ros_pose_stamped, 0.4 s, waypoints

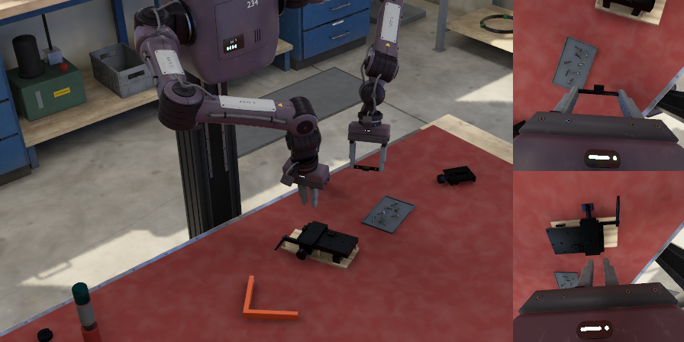R 446 -32 141, -5 14 -99, -90 -43 -2, 18. L 397 222 117, 20 -24 -95, -82 -57 -3, 73. Base. Camera 1617 -1002 1263, -68 47 -56, 59 80 -5
right_pose: {position: {x: 0.4456, y: -0.0318, z: 0.1408}, orientation: {x: -0.844, y: 0.532, z: 0.057, w: 0.046}}
right_gripper: {position: 0.0177}
left_pose: {position: {x: 0.3973, y: 0.2217, z: 0.1172}, orientation: {x: 0.873, y: -0.460, z: 0.149, w: 0.060}}
left_gripper: {position: 0.0727}
base: {forward: 0.0000, left: 0.0000, turn_left: 0.000}

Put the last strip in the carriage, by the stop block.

right_pose: {position: {x: 0.4524, y: -0.0025, z: 0.1866}, orientation: {x: -0.817, y: 0.490, z: 0.239, w: 0.189}}
right_gripper: {position: 0.0307}
left_pose: {position: {x: 0.4160, y: 0.1361, z: 0.1422}, orientation: {x: 0.838, y: -0.506, z: 0.196, w: 0.064}}
left_gripper: {position: 0.0633}
